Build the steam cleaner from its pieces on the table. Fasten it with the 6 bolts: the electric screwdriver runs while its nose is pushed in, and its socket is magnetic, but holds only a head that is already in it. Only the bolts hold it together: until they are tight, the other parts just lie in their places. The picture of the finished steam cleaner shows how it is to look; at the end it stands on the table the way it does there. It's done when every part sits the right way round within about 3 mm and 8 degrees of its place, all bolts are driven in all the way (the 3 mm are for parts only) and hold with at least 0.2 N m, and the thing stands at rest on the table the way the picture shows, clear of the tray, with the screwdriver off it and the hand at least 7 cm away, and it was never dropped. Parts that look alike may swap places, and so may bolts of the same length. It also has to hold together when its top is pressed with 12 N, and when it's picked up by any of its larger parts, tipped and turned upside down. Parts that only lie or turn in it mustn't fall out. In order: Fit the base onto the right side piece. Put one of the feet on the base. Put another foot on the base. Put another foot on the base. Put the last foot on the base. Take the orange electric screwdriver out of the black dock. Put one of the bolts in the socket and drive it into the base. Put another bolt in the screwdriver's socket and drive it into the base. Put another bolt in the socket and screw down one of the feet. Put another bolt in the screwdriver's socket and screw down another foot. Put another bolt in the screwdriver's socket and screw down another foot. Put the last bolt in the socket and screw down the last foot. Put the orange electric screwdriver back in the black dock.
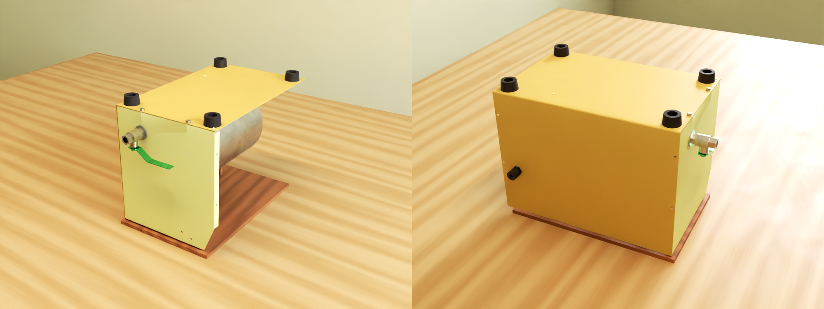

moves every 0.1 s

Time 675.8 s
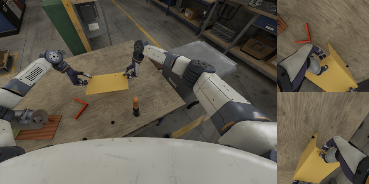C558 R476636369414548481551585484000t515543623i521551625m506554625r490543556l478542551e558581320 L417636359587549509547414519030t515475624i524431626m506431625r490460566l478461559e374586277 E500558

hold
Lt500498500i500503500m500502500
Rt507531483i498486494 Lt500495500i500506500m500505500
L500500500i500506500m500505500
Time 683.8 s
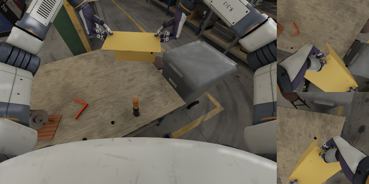C558 R523572376414550507550587495000t516543623i524553626m506552624r490543556l478542551e600552312 L464572380586550494550413496000t515458623i523448625m506449625r490457556l478458551e402559313 E500558

R500499500500500499500
Ri496484493
Rt503530484i495487495
R501499498i494489496
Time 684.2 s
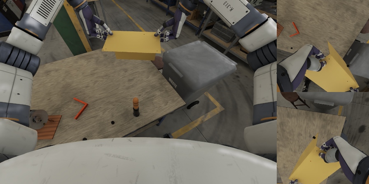C558 R523572376414550507549587495000t516543623i526552626m506552625r490543556l478542551e600552312 L464572380587550494550413496000t515458623i523449625m506449625r490457556l478458551e402559313 E500558

Rm497474479
Ri494484493
Ri495482492m498475480
Ri496481491
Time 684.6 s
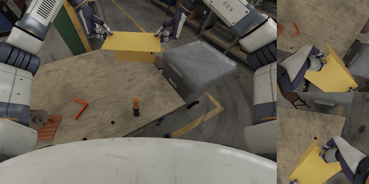C558 R523573376414550507550587495000t515543623i520553626m506552624r490543556l478542551e600552312 L464572380587550494550413496000t515458623i523448625m506449625r490457556l478458551e402559313 E500558

Ri499481491
Ri498482492
R501499499t503530484i497486494
Ri497485493 L499498499t504468483
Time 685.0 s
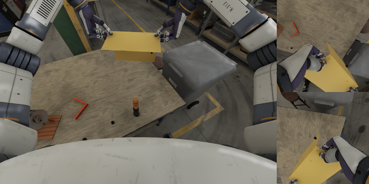C558 R523572376414550507550587495000t516543623i524552626m506552624r490543556l478542551e600552312 L464572380587550494550413496000t515458623i523448625m506449625r490457556l478458551e402559313 E500558

hold
hold
Ri499482492
Rt503530484i500481491 Lt504468482
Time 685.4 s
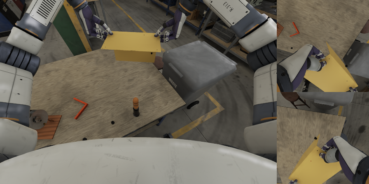C558 R523573376414550507550587496000t516543623i522552625m506552624r490543556l478542551e600552312 L464572380587550494550413496000t515458623i523448625m506449625r490457556l478458551e402559313 E500558

Ri499483492
Ri497486494
hold
hold
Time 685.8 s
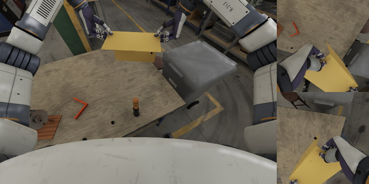C558 R523573376414550507550587495000t516543623i522552625m506552624r490543556l478542551e600552312 L464572380587550494550413496000t515458623i523448625m506449625r490457556l478458551e402559313 E500558

Ri497484493 B500501500
B498505501
Rt502529484 B495510501
B491517502
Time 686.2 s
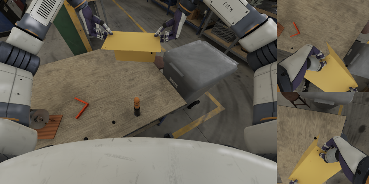C558 R522573376413550507549587495000t516543623i522552625m506552624r490543556l478542551e600552312 L464572380586550494550413496000t515458623i523448625m506449625r490457556l478458551e402559313 E500558

Rt501529484 Lt504468483 B488524502
B486530503
B483535504
B480540505
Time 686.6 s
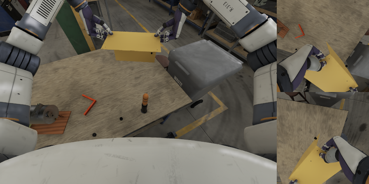C558 R523573376414550507550587495000t515543623i522552625m506552624r490543556l478542551e602552313 L464572380586550494550413496000t515458623i523448625m506449625r490457556l478458551e404559314 E500558

B478546505
B476552505
B474555506
B472559507
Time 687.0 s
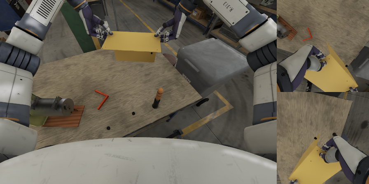C558 R523573376414550507550587495000t515543623i522552625m506552624r490543556l478542551e603552313 L464572380586550494550413496000t515458623i523448625m506449625r490457556l478458551e405559314 E500558

Rt501529485 B471562507
B470565507
B469568507
B470568507
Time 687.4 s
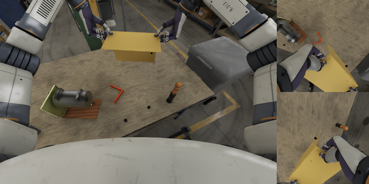C558 R522573376414550507550587495000t515543623i522552625m506552624r490543556l478542551e600552312 L464572380586550494550413496000t515458623i523448625m506449625r490457556l478458551e401559313 E500558

B470569507
Lm498522484 B470569507
Ri498483493 B471569507
B471569508
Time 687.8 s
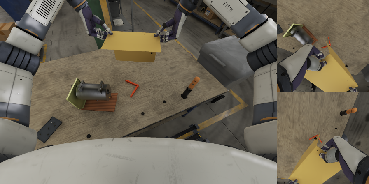C558 R522573376414550507550587495000t514543623i519552626m506552624r490543556l478542551e604552313 L464572380586550494550413496000t515458623i523448625m506449625r490457556l478458551e405559315 E500558

Ri498481491 B472567508
Ri500477488 B474565507
Ri499479490 Lt503469483 B475562506
Rt500530484i497487495 B476559506
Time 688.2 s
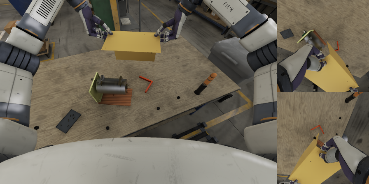C558 R523572376414550507550587495000t515542623i523551625m506552624r490543556l478542551e604552313 L464572380587550494549413496000t515458623i523449625m506449625r490457556l478458551e405559314 E500558

Ri497489495 B479554506
Ri497486494 B481550505
Ri497484492 B483544505
Ri497486493 B485539504
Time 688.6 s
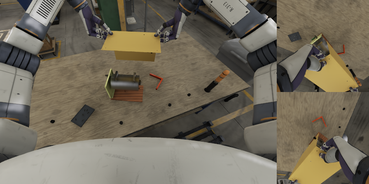C558 R523572376414550507550587495000t515542623i525551625m506552624r490543556l478542551e603552313 L464572380587550494549413496000t515458623i523449625m506449625r490457556l478458551e405559314 E500558

Ri496489496 B488534504
Ri496492497 Li495519490 B490528503
Ri496490496 B492521502
Ri495486494 B495514501
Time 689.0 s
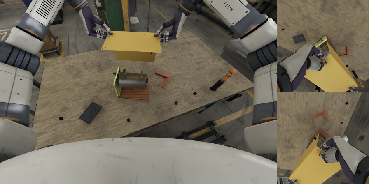C558 R523572376414550507550587495000t515542623i525552626m506552624r490543556l478542551e602552313 L464572380587550494549413496000t515458623i524449625m506449625r490457556l478458551e403559313 E500558

Li494518491 B497508501
hold
Ri496486494
Li494517491
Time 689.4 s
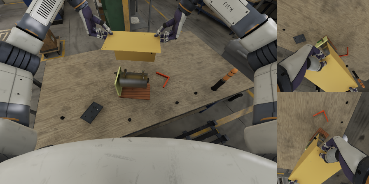C558 R523573376414550507550587495000t514543623i522552625m506552624r490543556l478542551e600552312 L464572380587550494550413496000t515459623i525449625m506449625r490457556l478458551e401559313 E500558

Ri497485493
Ri497483492 Li494518491
Ri497484493 Li495520490
Ri496490496
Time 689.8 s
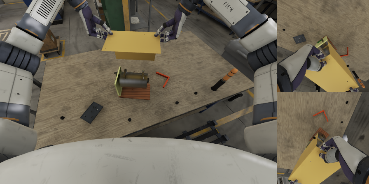C558 R523572376414550507550587495000t515542623i526550625m506552624r490543556l478542551e600552312 L464572380586550494550413496000t515458623i524449625m506449625r490457556l478458551e402559313 E500558

Ri496493498 Lt504469483i495518490m498523483
Ri496491496
Ri495487494
R500499499500500500500 Li495519491
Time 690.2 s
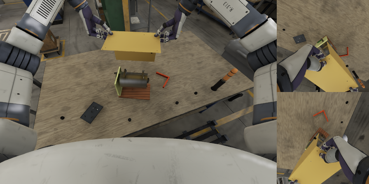C558 R523573376414550507550587495000t515542623i524551625m506552624r490543556l478542551e600552312 L464572380586550494550413496000t515458623i524449625m506449625r490457556l478458551e402559313 E500558

Ri496488495
Ri496487495 L500499499500500500500t504469484
Ri496488495 Li495520490
hold
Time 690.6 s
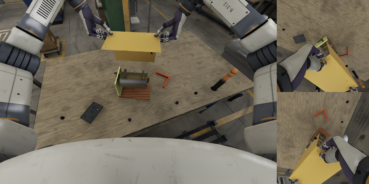C558 R523573376413549508549587495000t514543623i524552626m506552624r490543556l478542551e600553312 L464572380587549494549413496000t515458623i523449625m506449625r490457556l478458551e402559313 E500558

Rt502529485i496485494
Li495519490
hold
Ri496484493
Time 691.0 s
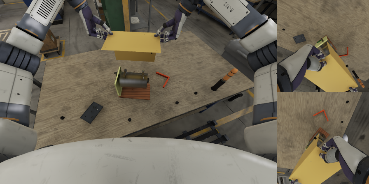C558 R523573376413549507549587495000t514542623i524552626m506552624r490543556l478542551e600552312 L464572380587549494549413496000t515458623i524449625m506449625r490457556l478458551e402559313 E500558

R500499499500499498500 Lt504469483
Ri495486494
Rt501530484i495490496
Ri495489495 Li495518491
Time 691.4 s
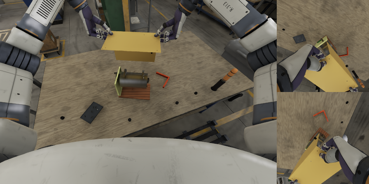C558 R523573376414550507550587495000t514542623i524552626m506552624r490543556l478542551e600552312 L464572380587549494549413496000t515458623i524449625m506449625r490457556l478458551e402559313 E500558

Ri496485493
hold
Ri496486494 Lt504469484i495519490
Rt502530485i496487495
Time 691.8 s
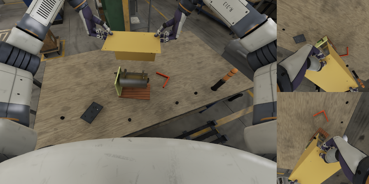C558 R523573376414550507550587495000t515542623i526551625m506552624r490543556l478542551e600552312 L464572380587549494549413496000t515458623i523449625m506449625r490457556l478458551e402559313 E500558

Ri495489495
Ri494489495
Rt502530484i494488494
Ri495485494
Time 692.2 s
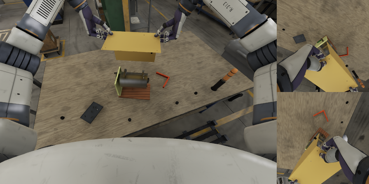C558 R523573376414550507550587495000t514543623i523552625m506552624r490543556l478542551e600552312 L464572380587549494549413496000t515458623i523449625m506449625r490457556l478458551e402559313 E500558

Ri496485494
Rt503529485i497483492
hold
Ri496485493
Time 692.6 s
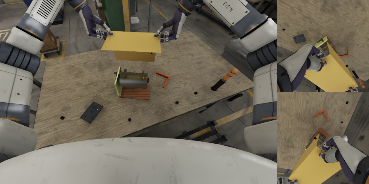C558 R523573376414550507550587496000t515543623i524551625m506552624r490543556l478542551e600552312 L464572380587549494549413496000t515458623i523449625m506449625r490457556l478458551e402559313 E500558

Ri496486494
Ri495489495
R500499499500500499500t501530484i494492497 Li495518491
Ri496486494 L500498499500500501500
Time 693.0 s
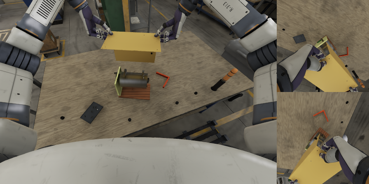C558 R523573376414550507550587495000t515543623i524553626m506552624r490543556l478542551e600552312 L464572380587549494549413496000t515458623i524449625m506449625r490457556l478458551e402559313 E500558

Ri496484493
Lt504470484
Li494518491
hold
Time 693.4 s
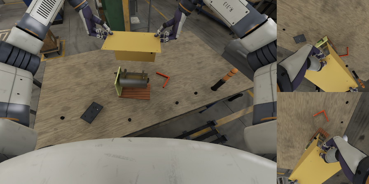C558 R523573376414550507550587495000t515543623i524552625m506552624r490543556l478542551e600552312 L464572380586550494550413496000t515458623i524449625m506449625r490457556l478458551e402559313 E500558

Rt503529485
hold
hold
Li494519490
hold
hold
hold
hold
hold
hold
Lm498523483
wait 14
Lm498523482
hold
hold
hold
hold
hold
hold
hold
hold
hold
Ri495484493 Lm498523483
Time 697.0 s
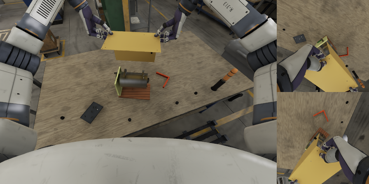C558 R523573376414550507550587495000t515543623i524552625m506552624r490543556l478542551e600552312 L464572380586550494550413496000t515458623i524449625m506449625r490457556l478458551e402559313 E500558

hold
Ri495485493
R500503499i494487494 L500503500
R500513501501500499500i493488495 L500513502501501500500
